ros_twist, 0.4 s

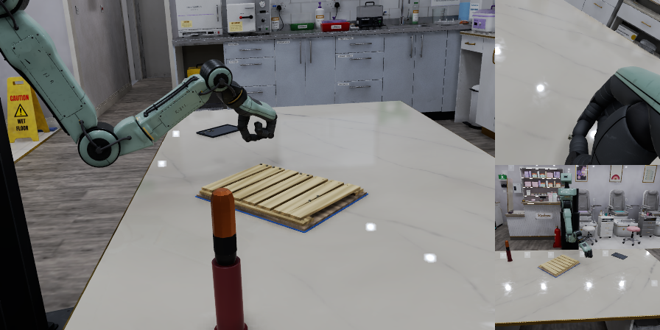R 570 355 54, -10 23 -97, 84 54 4, 0, tips 22 49 129, 25 64 131, 8 53 80, -13 50 71. Base. Camera 870 -999 445, -23 92 -32, 97 22 -5

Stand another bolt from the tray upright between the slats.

twist: {linear: {x: 0.095, y: -0.206, z: 0.000}, angular: {x: 0.13, y: 0.06, z: -0.64}}
gripper: {position: 0.000}
thumb: {thumb_x: 0.000, thumb_y: 0.000, thumb_z: 0.000}
index: {index_x: 0.000, index_y: 0.000, index_z: 0.000}
middle: {middle_x: 0.000, middle_y: 0.000, middle_z: 0.000}
ring: {ring_x: 0.000, ring_y: 0.000, ring_z: 0.000}
cmd_vel: {linear: {x: 0.000, y: 0.000}, angular: {z: 0.000}}
